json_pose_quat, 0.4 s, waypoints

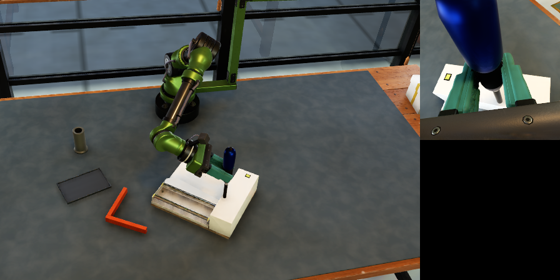R 520 48 182, 30 83 -46, 94 -34 1, 29. Camera 1477 -307 1243, -70 21 -68, 23 97 7
{"arm": {"position": [0.520, 0.048, 0.182], "rotation": [0.295, -0.699, -0.492, -0.426], "gripper": 0.029}}

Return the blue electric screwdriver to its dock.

{"arm": {"position": [0.520, 0.048, 0.181], "rotation": [0.296, -0.701, -0.492, -0.422], "gripper": 0.000}}
